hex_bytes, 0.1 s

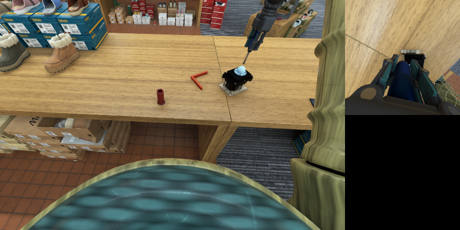R 446 417 787, -6 100 -4, 20 -3 -98, 31. Base. Camera 656, 0 81 59, 100 0 0

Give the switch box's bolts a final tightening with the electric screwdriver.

8287F28107CD7B58B1FFF800800800
